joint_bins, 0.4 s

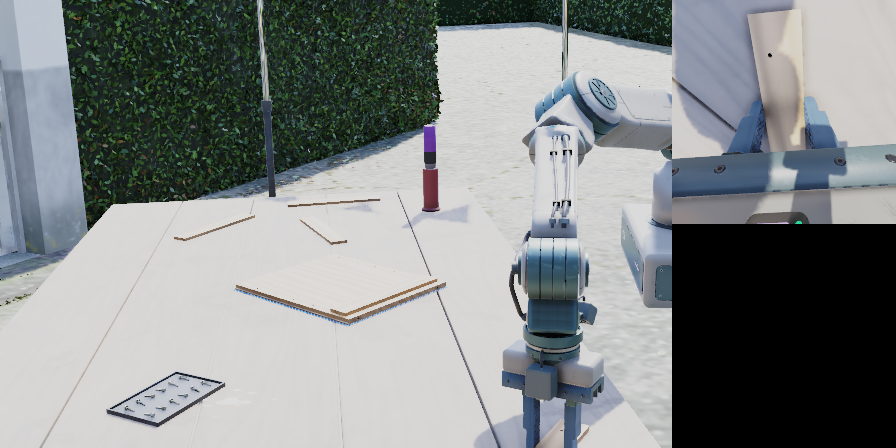R joints -50 74 41 56 -44 63 20, 327 624 13, 0 0 -100, -92 40 0, 37. Torso joints 504. Base. Camera 373 1703 574, 18 -95 -25, -98 -18 -4

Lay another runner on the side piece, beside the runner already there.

136 110 130 142 134 133 140 62 128 128 128 128
